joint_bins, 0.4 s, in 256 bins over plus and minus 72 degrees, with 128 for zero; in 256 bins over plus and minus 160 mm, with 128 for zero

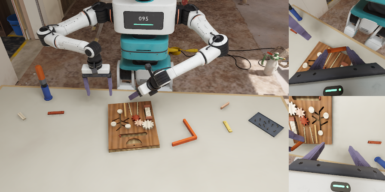R joints 76 53 -79 119 -97 94 62, 391 -213 132, -1 0 -100, 6 -100 0, 103. L joints 87 25 -108 90 -49 61 -86, 356 -20 105, -44 -48 -76, -72 69 -1, 79. Torso joints 355. Base. Camera 1364 76 975, -75 -4 -66, -6 100 0

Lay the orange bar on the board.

124 148 126 121 126 119 100 206 145 99 115 131 99 129 132 149 129 128 128 128
